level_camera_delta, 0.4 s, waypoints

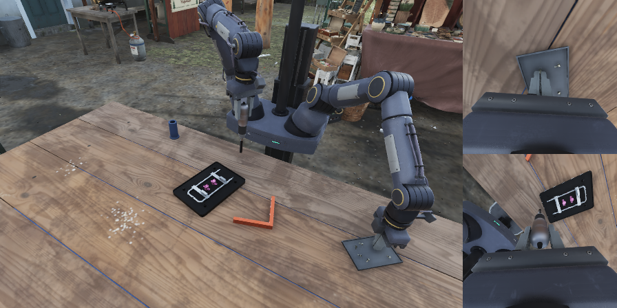R 50 426 752, 0 100 1, -86 0 -51, 34. L 472 698 431, 0 100 1, -9 1 -100, 2. Base. Camera 1474, 1 63 78, 100 -2 0

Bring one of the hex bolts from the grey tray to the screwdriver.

R500499500500500500466 L496486503500497501499 B500500500
